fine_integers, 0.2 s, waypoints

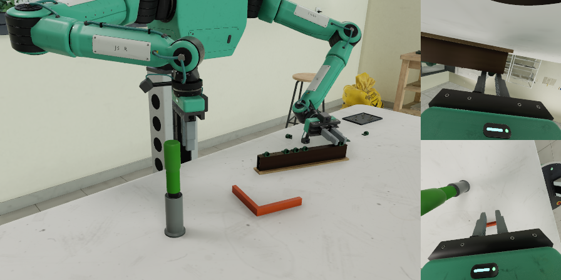R 505 -399 171, -1 1 -100, -93 36 1, 21. L 586 146 64, 92 -35 -18, 35 94 0, 21. Base. Camera 1161 -896 500, -70 61 -36, 65 76 0
50473,-39856,17065,17714,-25927,-116,2122,58636,14595,6428,3132,17319,-2679,2101,0,0,0

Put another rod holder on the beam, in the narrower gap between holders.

50299,-39103,17298,17794,-25921,-145,2123,58614,14628,7242,3133,17320,-2678,2101,-8,24,4
